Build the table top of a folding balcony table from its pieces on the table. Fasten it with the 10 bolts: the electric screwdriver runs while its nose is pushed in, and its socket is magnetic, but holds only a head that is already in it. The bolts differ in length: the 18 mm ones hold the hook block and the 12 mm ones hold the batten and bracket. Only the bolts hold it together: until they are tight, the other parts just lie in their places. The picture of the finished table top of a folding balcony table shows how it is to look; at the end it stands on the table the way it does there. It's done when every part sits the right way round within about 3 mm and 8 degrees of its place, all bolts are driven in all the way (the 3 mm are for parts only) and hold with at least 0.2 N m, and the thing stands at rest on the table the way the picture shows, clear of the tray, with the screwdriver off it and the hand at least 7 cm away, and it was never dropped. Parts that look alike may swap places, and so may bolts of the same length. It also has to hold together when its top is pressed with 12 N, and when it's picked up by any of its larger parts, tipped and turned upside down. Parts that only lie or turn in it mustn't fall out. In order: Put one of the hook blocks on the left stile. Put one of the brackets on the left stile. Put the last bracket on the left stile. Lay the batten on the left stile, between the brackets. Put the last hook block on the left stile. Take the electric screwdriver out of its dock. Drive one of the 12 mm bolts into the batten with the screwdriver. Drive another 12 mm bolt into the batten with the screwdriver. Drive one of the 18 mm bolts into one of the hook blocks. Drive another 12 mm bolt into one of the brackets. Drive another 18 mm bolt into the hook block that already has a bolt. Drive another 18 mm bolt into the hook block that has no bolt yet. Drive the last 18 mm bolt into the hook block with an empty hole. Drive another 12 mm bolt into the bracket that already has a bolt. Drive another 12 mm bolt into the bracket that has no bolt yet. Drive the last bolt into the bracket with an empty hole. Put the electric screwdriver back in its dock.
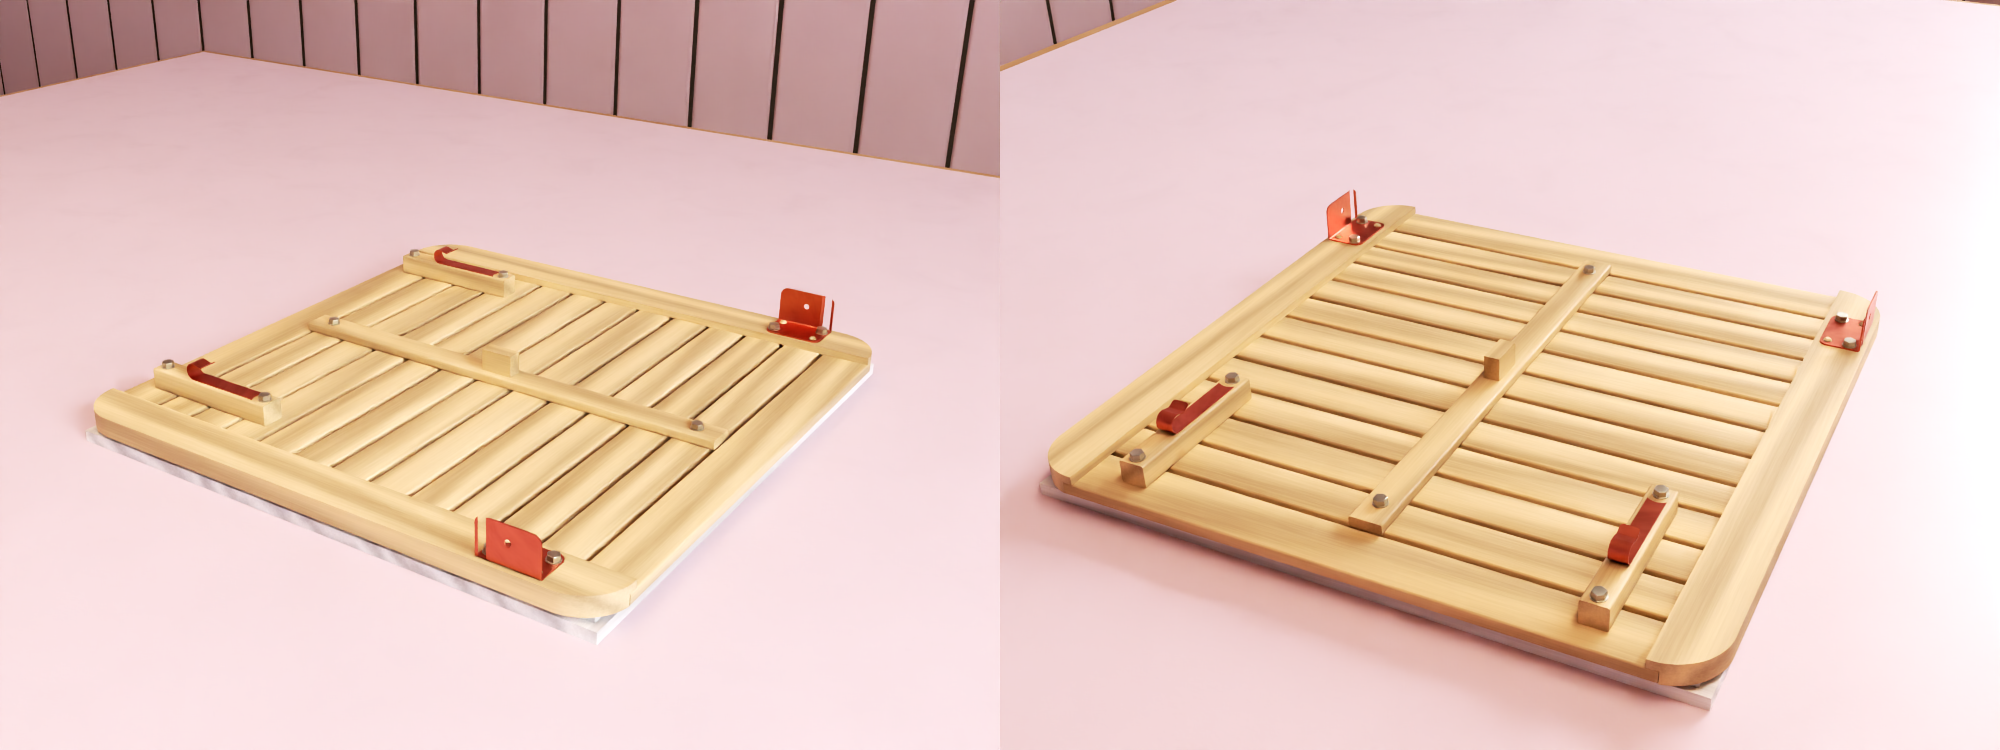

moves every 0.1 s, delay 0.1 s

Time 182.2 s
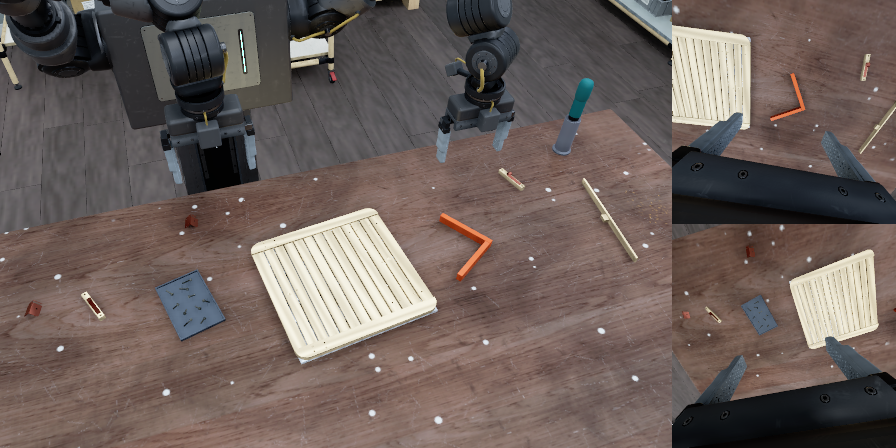C548 R452665427500600500595500530110e389582441 L567687466500600500595500530110e569596525

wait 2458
Re501497496 Le502497498
R500501500
Re501493493 L500501500e504494496
Re501493493
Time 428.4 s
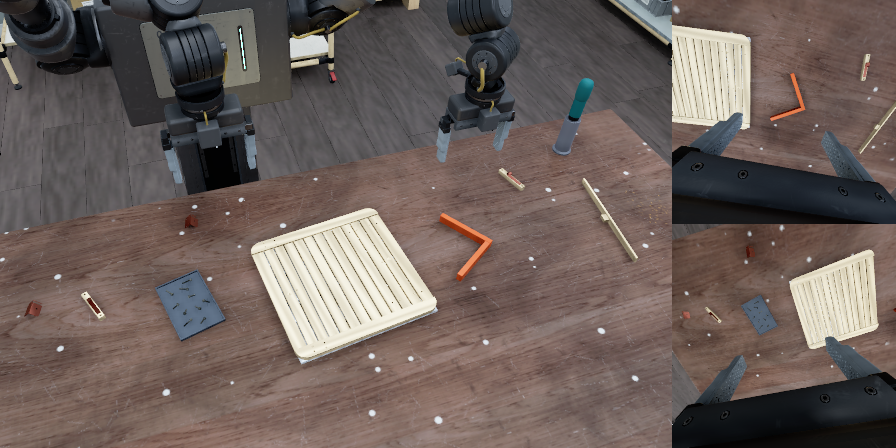C548 R452665427500600500595500530110e390581440 L567687466500600500595500530110e570595524

Re502490492 Le505491495
Re502491491 Le505491495
Re502490490 Le506490495
Re503490490 Le506490494
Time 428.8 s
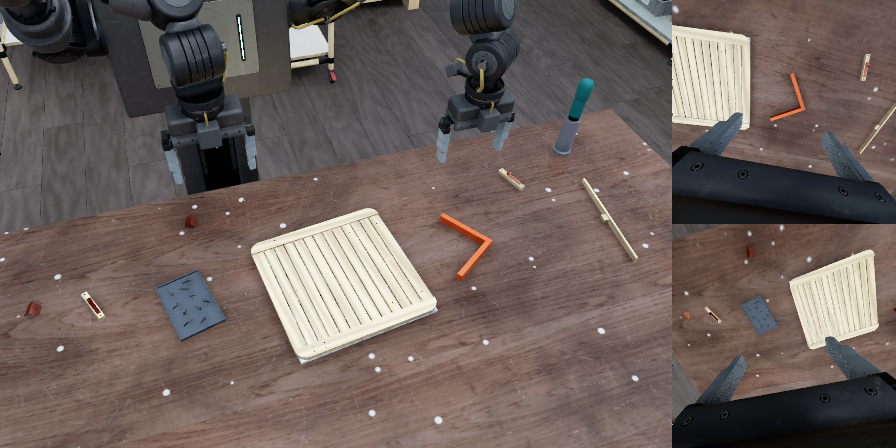C548 R452665427500600500595500530110e391577436 L567687466500600500595500530110e572591522

Re503490489 Le506490494
Re504489490 Le506489493
Re505489490 Le506488492
Re505488490 Le505488492
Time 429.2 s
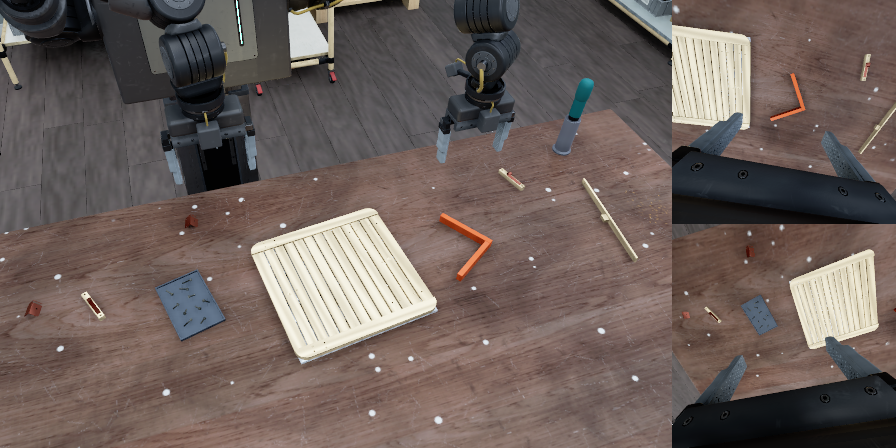C548 R452665427500600500595500530110e392574433 L567687466500600500595500530110e573588521

Re505489490 Le505488492
Re505489490 Le505488492
Re506490490 Le505489492
Re506490491 Le504489492
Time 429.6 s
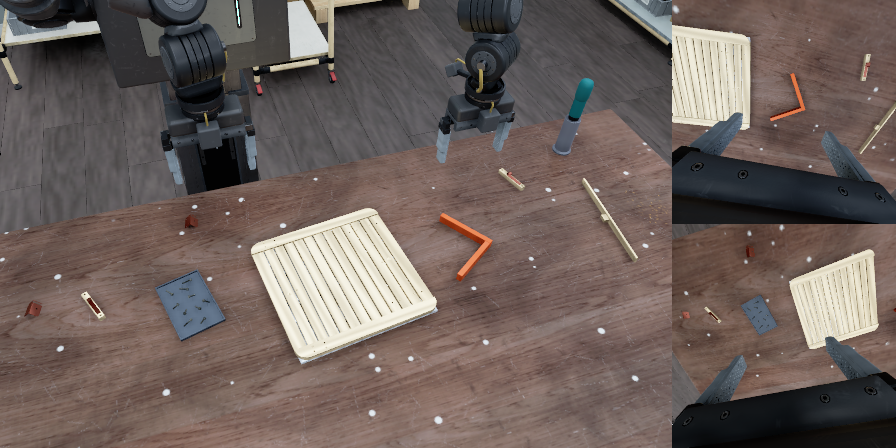C548 R452665427500600500595500530110e394569430 L567687466500600500595500530110e575583517

Re505491491 Le504490492
Re505491492 Le503490492
Re505492493 Le503491493
hold
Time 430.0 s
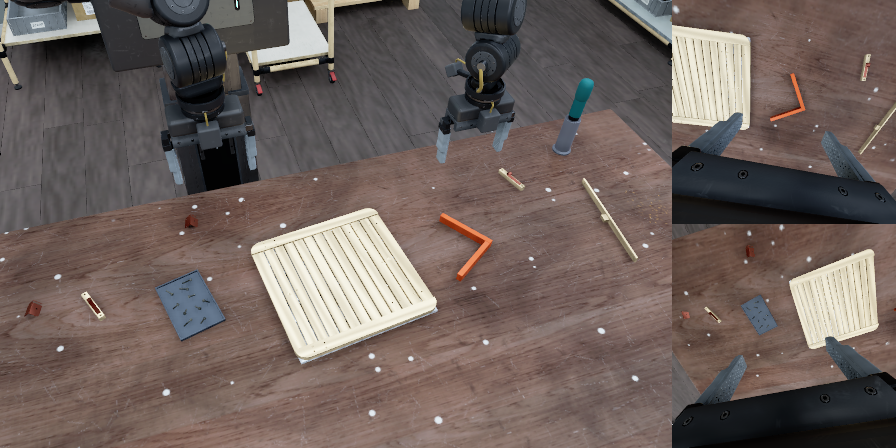C548 R452665427500600500595500530110e397565426 L567687466500600500595500530110e577578513

Re504493495 Le502493494
R499499501e504493495 L499499500
hold
Re503496495
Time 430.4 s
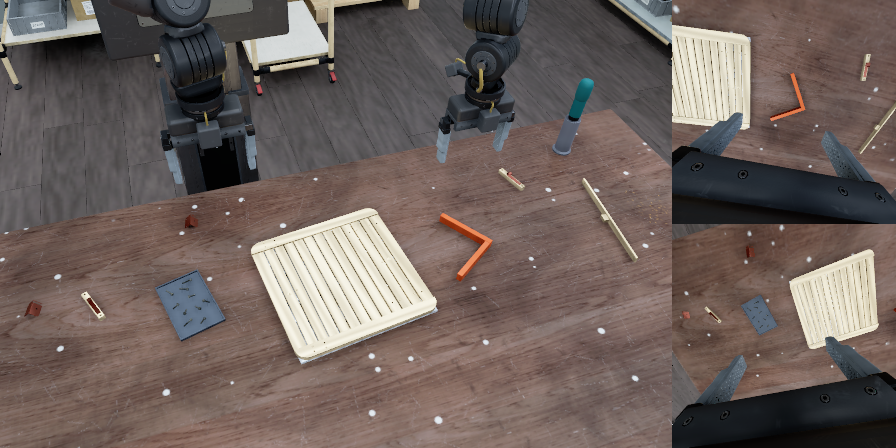C548 R452665427500600500595500530110e398563424 L567687466500600500595500530110e577576511

R500500500 L500499500
hold
hold
hold
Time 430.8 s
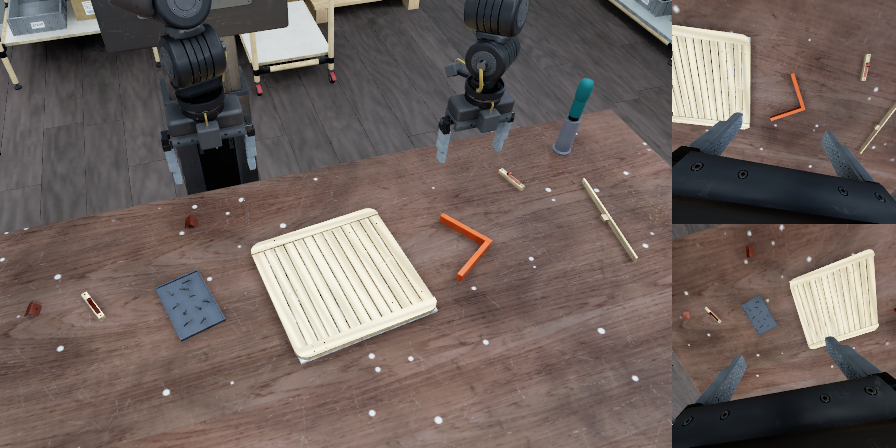C548 R452665427500600500595500530110e399562423 L567687465500600500595500530110e578575510

hold
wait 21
L500500501500500500460
L503502504500500500460
L507504509500500500460
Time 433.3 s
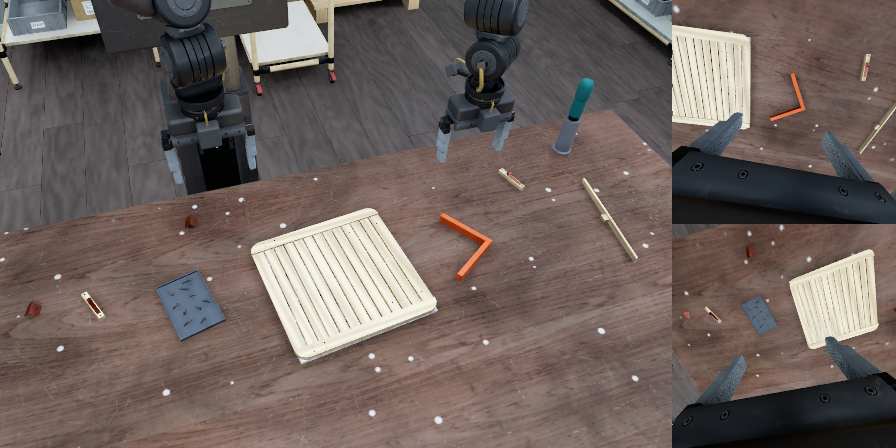C548 R452665427500600500595500530110e399562423 L567687466500600500595500530106e578575510

L513507516500500500460
L518510523500500500460
L525515532500500500460
L530519537500500500470
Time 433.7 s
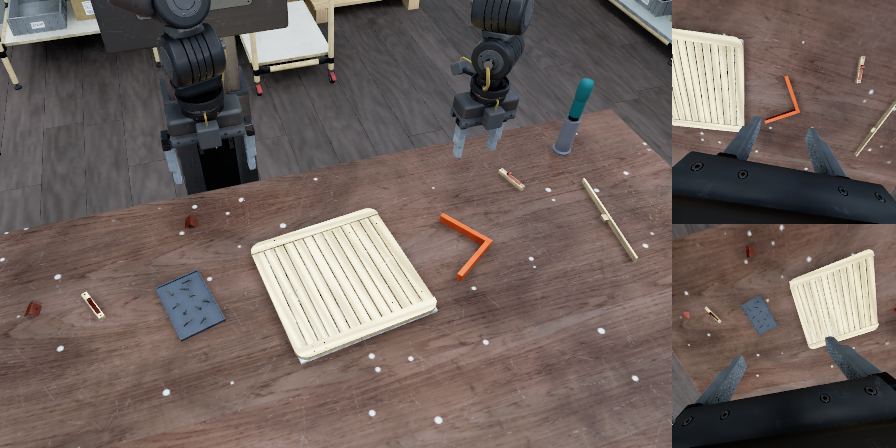C548 R452665427500600500595500530110e399562423 L571689471500600500595501530055e580577515

L533521540
L534522540499499499500
L534523540497498498500
L532523538495497496500
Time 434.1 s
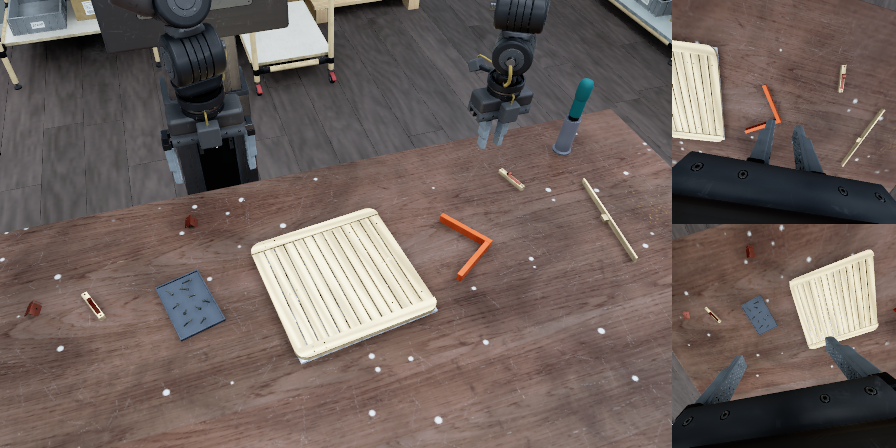C548 R452665427500600500595500530110e398562423 L585698487500600499595500530025e586586535

L528522534493496495500
L525521530491494494500e502530554
L522522526490494494500e498521544
L521523523490494494500e497505525
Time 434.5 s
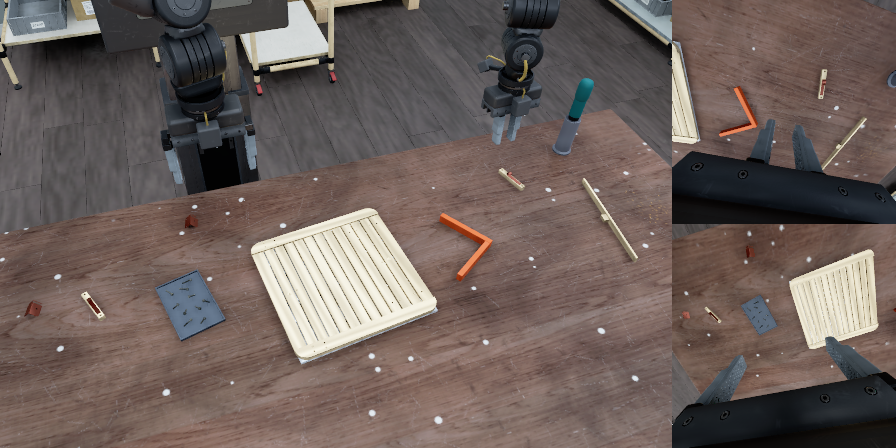C548 R452665427500600500595500530110e399562423 L595706499505599491594499535025e588595551

L521526521489493494500
L523527521487492493500
L524534524485491492500
L524541524484491493500
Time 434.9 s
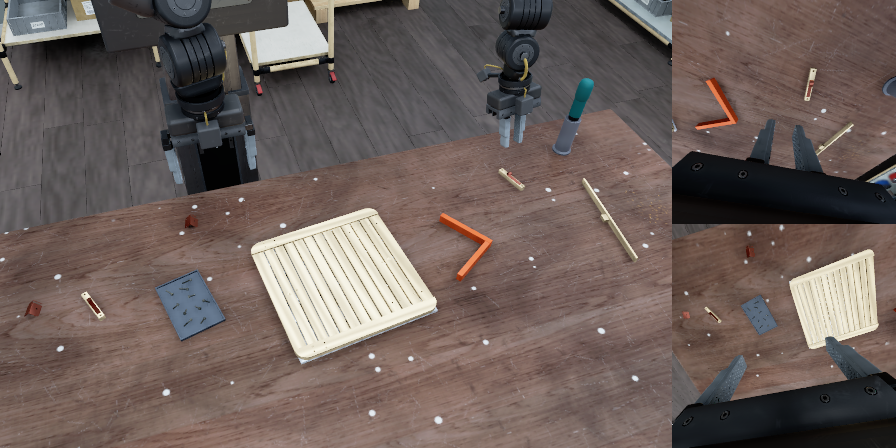C548 R452665427500600500595500530110e399562423 L605717508516596475589497545025e586599560

L521546522485492494500
L516545516487494495500
L510541509491496496500
L505533504495497497500
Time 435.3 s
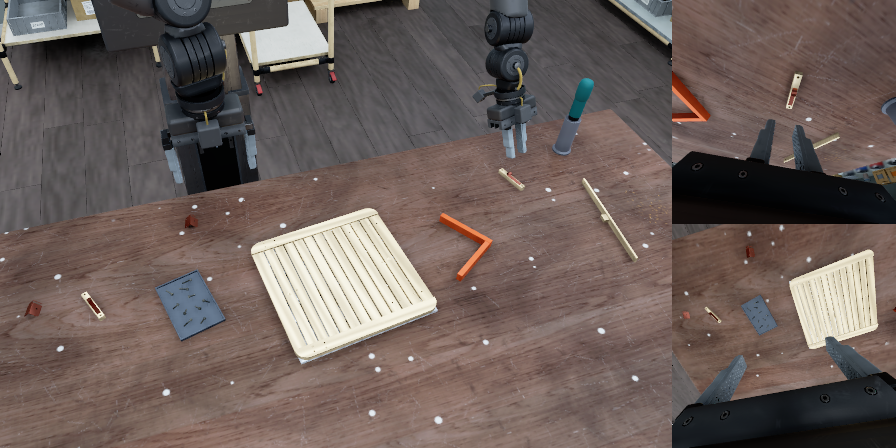C548 R452665428500600500595500530110e399562423 L612732515525589461585500553025e585612566

L502526502
L501519501
L500513501500500500500
L500507501
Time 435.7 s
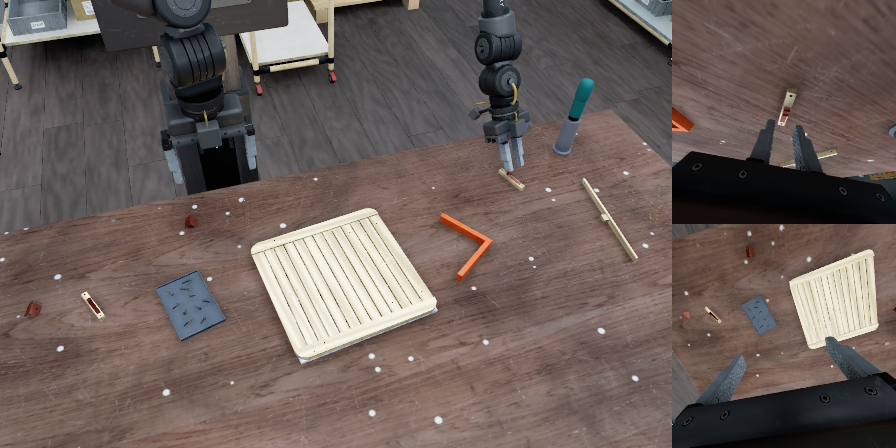C548 R452665427500600500595500530110e399562423 L613743516528586458583500555025e581627571

hold
hold
hold
hold
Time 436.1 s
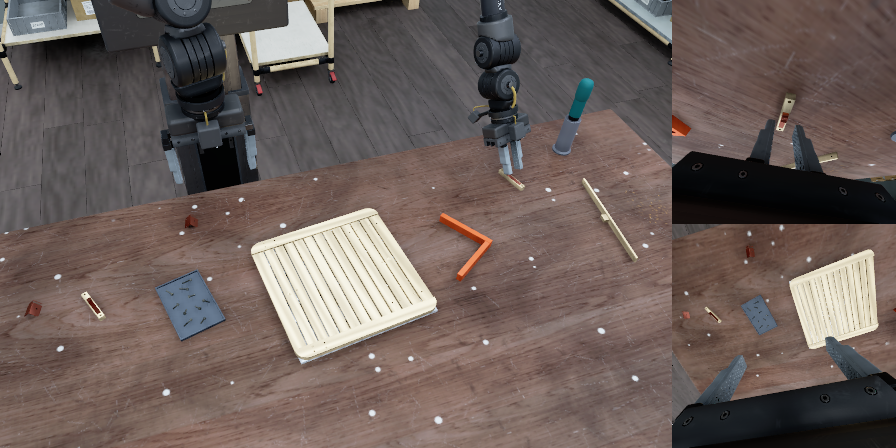C548 R452665427500600500595500530110e399562423 L613745516528586458583500555025e581628571

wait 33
L499501500
L499505499
L498509499
L499510499
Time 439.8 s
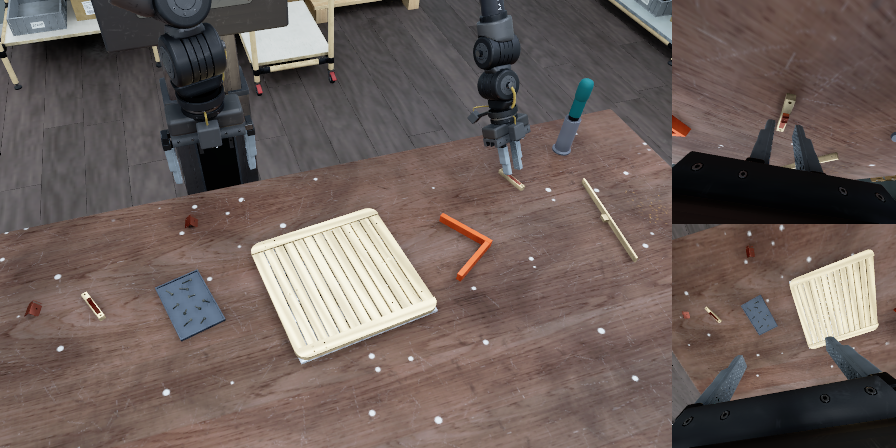C548 R452665427500600500595500530110e399562423 L613745516528586458583500555025e581629571

L500509500
L501506501
L500504501
L500502500
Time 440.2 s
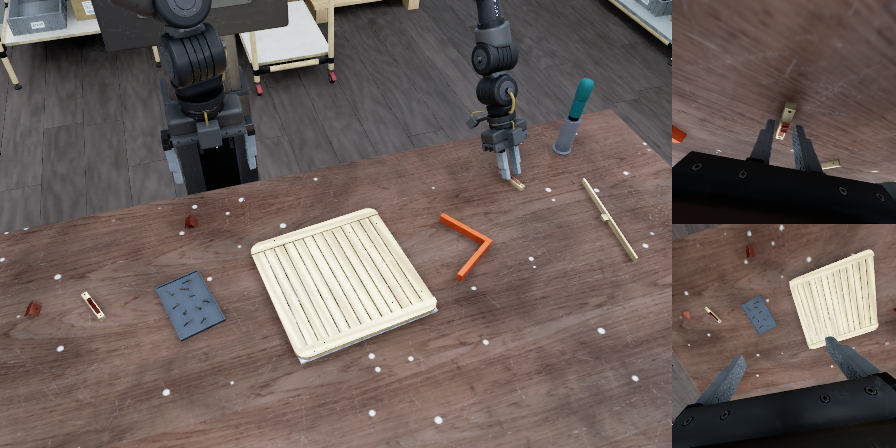C548 R452665427500600500595500530110e399562423 L613749516528586458583500555025e579633571

hold
hold
L500500500
L500500500500500500474
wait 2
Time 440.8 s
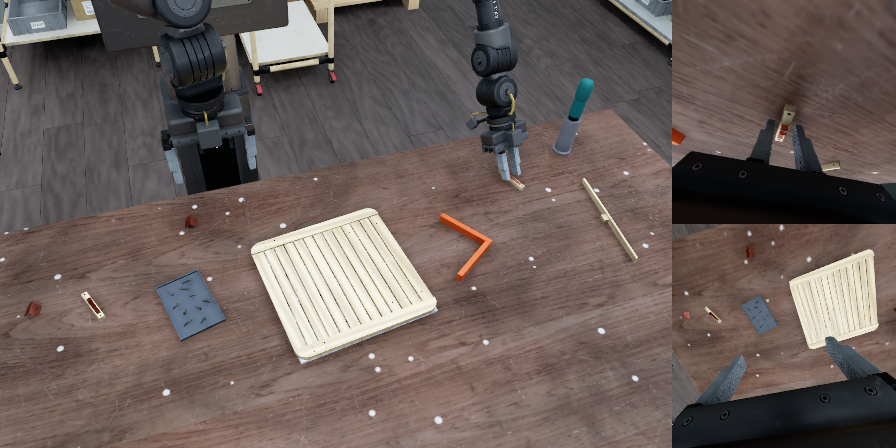C548 R452665427500600500595500530110e399562423 L613750516528586458583500555025e579634571

hold
hold
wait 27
L500498500
L500493500
